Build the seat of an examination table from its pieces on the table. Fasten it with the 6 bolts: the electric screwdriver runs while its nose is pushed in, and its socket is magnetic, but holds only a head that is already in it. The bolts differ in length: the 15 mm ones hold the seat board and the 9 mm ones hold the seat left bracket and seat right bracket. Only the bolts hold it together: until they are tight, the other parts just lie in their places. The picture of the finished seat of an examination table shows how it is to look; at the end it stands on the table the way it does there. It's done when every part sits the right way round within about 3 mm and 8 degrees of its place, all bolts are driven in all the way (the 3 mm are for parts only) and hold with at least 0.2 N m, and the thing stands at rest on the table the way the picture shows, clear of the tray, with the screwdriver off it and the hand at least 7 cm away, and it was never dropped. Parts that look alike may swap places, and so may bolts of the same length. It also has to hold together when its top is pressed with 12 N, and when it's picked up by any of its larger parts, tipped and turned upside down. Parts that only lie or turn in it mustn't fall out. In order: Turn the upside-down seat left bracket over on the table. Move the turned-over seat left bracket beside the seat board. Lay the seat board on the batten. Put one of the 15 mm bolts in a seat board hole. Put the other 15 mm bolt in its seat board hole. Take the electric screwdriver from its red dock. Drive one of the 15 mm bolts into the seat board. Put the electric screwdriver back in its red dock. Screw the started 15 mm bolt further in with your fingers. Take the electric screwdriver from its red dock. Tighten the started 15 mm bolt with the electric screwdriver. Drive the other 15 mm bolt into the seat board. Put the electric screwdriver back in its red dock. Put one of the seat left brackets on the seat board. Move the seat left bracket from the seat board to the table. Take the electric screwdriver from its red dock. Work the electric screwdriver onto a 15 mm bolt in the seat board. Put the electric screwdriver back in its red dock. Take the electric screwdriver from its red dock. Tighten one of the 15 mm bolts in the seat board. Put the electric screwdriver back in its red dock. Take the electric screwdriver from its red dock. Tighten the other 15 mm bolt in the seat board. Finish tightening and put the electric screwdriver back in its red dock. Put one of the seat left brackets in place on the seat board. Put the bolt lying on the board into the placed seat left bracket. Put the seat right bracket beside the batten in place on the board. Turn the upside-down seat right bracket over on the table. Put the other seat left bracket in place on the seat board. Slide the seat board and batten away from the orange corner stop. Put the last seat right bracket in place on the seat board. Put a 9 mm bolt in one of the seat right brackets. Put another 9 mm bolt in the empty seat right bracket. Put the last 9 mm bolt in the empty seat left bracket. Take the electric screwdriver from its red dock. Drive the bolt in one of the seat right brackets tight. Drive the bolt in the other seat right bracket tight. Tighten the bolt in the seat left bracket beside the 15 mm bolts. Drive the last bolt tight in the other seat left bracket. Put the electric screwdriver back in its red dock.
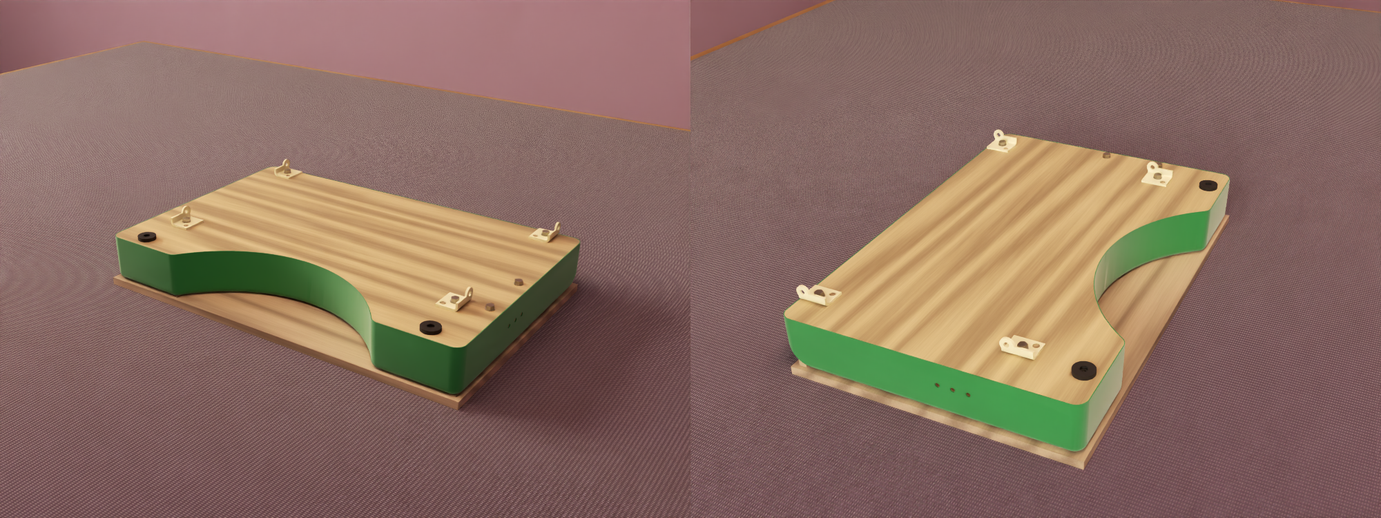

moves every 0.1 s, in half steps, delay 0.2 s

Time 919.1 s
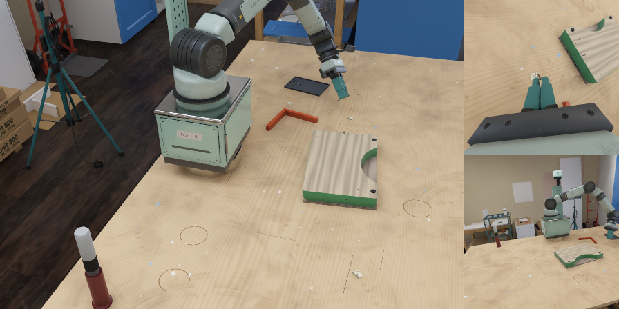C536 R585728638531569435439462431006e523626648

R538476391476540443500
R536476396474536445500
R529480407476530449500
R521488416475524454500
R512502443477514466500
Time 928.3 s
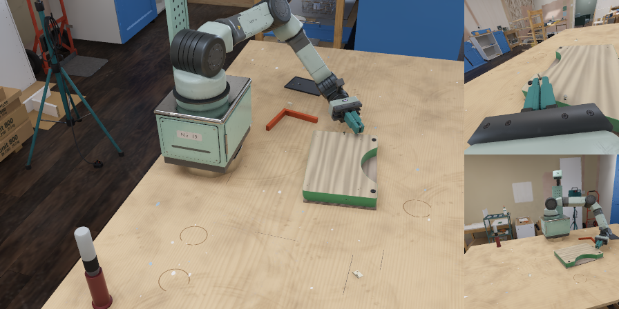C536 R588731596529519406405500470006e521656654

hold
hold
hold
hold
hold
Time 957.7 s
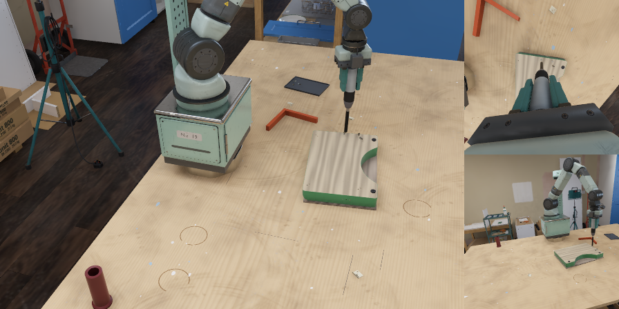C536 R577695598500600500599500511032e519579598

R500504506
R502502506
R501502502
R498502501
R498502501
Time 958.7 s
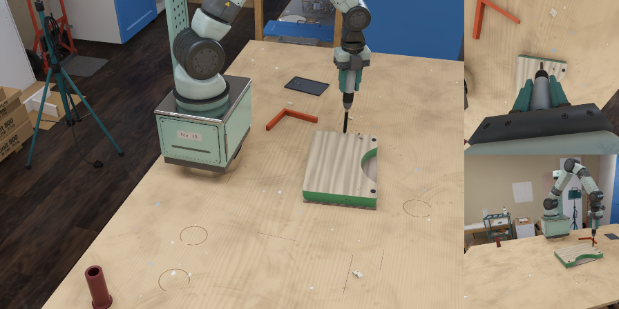C536 R577697600500600500599500511032e520580599

R499508498
R500496500
hold
hold
hold
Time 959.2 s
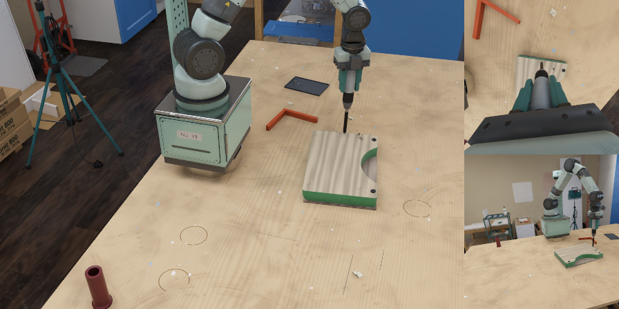C536 R577697600500600500599500511032e520579599

hold
hold
hold
hold
hold
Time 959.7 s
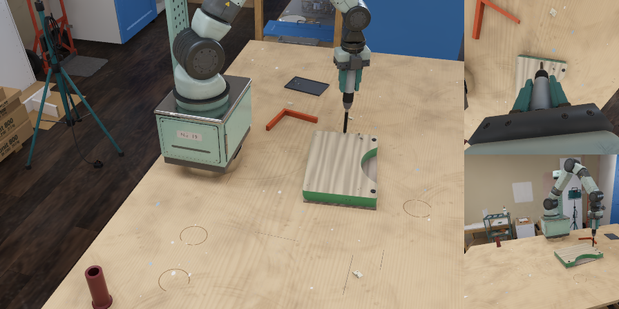C536 R577697600500600500599500511032e520580599

hold
R500500500
R499508498
R499514498
R500508500
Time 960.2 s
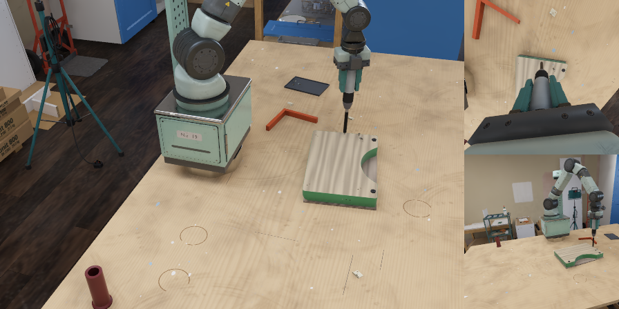C536 R577697600500600500599500511032e520580599

R500496500
hold
R500498500
hold
R500496500499498498500
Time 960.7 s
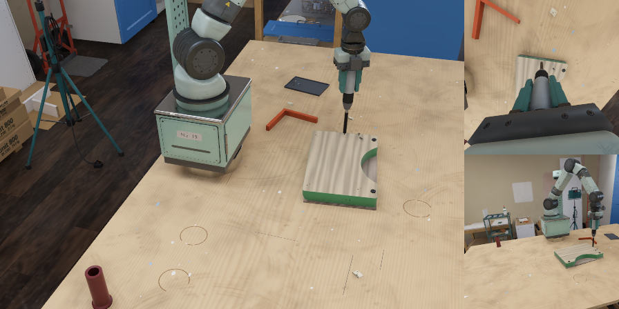C536 R577697600500600500599500511032e520580599

hold
R502498499
hold
hold
hold
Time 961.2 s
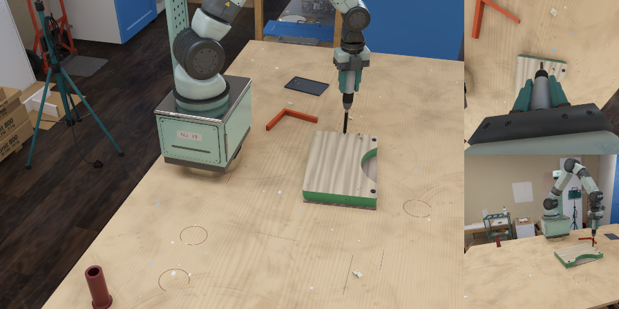C536 R577697600500600500599500512032e520580599

hold
hold
R502500499
R502504499
R502506499
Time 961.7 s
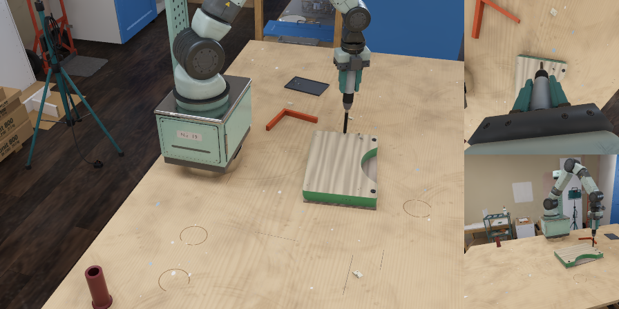C536 R577697600500600500599500512032e520580599

R502508499
R502510499
R500512500
hold
hold
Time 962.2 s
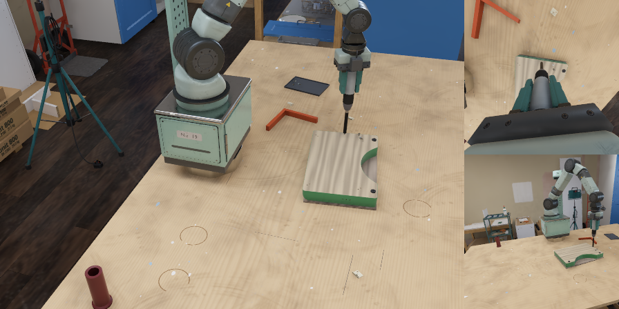C536 R577698600499600500599500512032e521580599

R499508498
hold
hold
hold
hold
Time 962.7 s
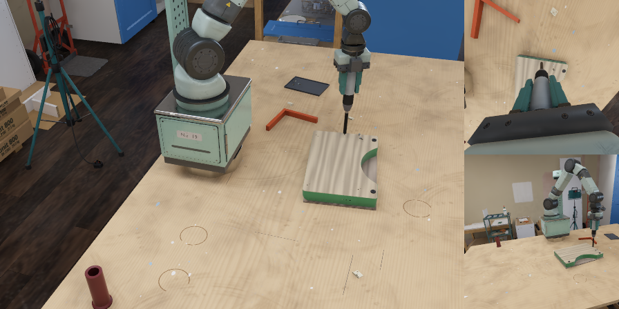C536 R577699600500600500599500512032e521580599

hold
hold
R499508498
hold
hold
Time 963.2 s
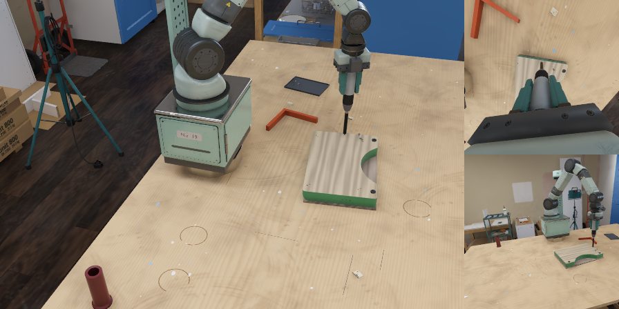C536 R577699600500600500599500512032e521580599

hold
hold
hold
R502506499
hold
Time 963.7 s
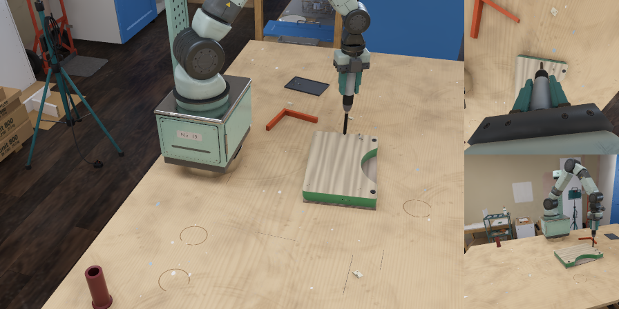C536 R577699600500600500599500512032e521580599

hold
R500508500
hold
hold
hold
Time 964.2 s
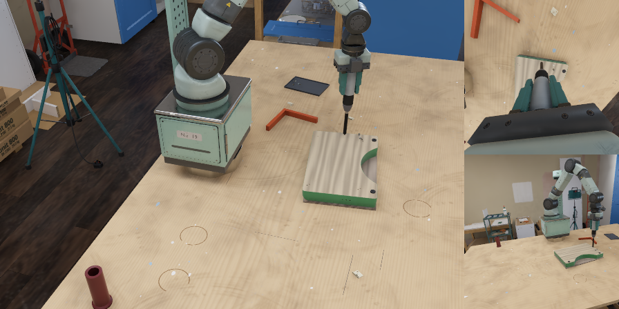C536 R577699600500600500599500512032e521581599

hold
hold
R502508499
hold
hold
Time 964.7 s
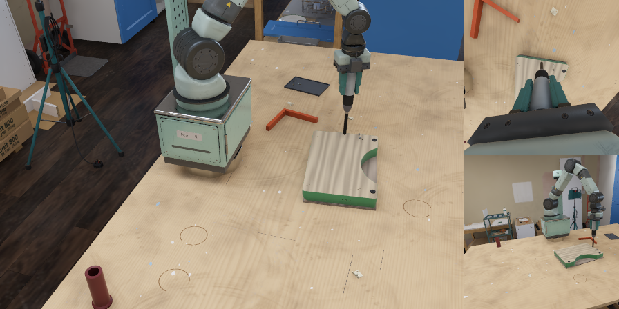C536 R577699600500600500599500512032e522581599

R499508498
hold
hold
hold
hold
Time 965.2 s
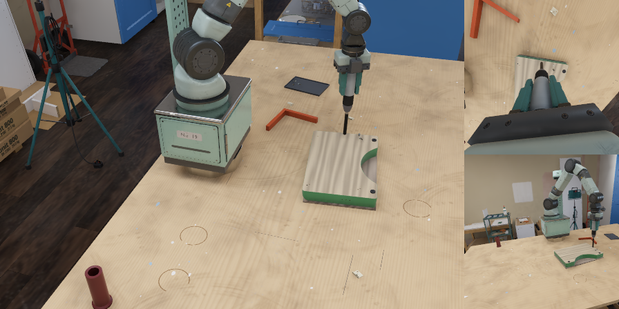C536 R577699600500600500599500512032e522581599

hold
hold
hold
hold
hold
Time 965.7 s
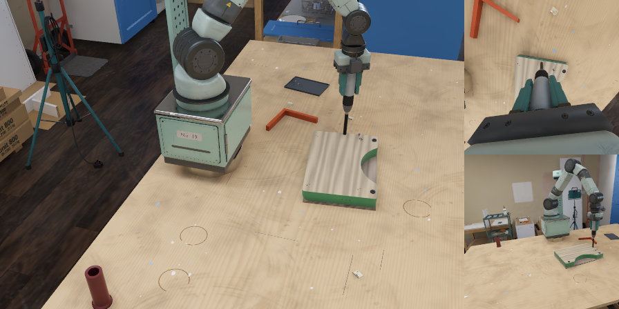C536 R577699600500600500599500512032e522581599

hold
R500508500
R500506500
R500500500
R500494500
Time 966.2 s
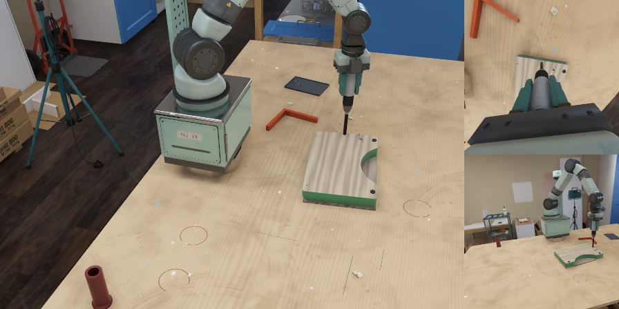C536 R577700600500600500599500512032e522581599

R500494500
R500494500
hold
hold
hold
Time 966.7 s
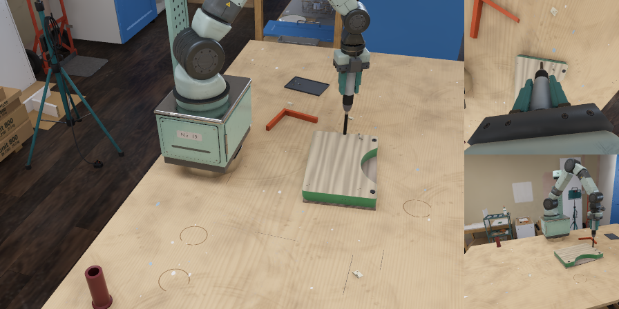C536 R577699600500600500599500512032e521580599

hold
hold
hold
hold
hold
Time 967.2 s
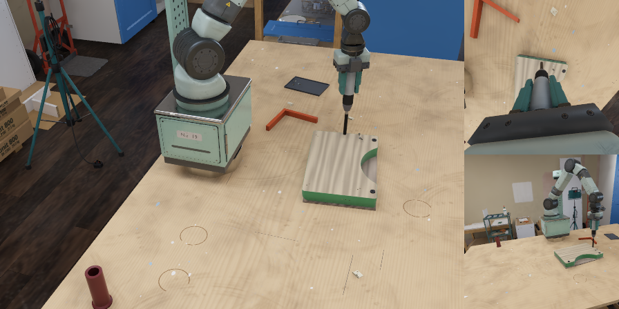C536 R577699600500600500599500512032e521580599

hold
hold
hold
hold
R500484500
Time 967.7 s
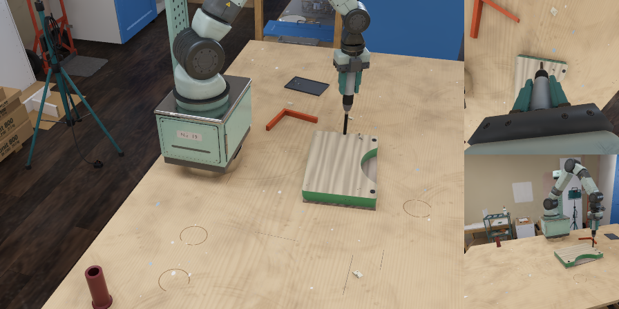C536 R577699600500600500599500512032e521580599

R497470497
R475462477500506500500
R445468453500510500500
R428476434500514500500
R421484426501516502500
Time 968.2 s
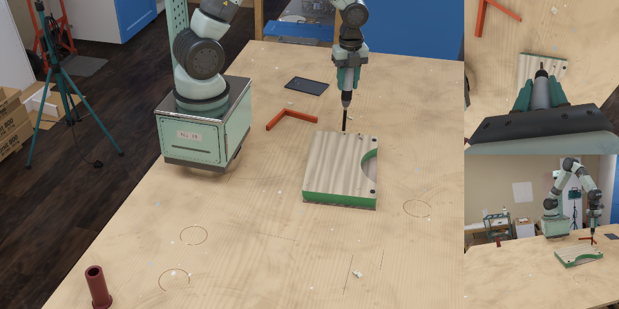C536 R572693595501600500600499509032e514575596

R422488422501516502500
R421490420500516500500
R422490417498516501500
R425490418498516501500
R428490415501516502500
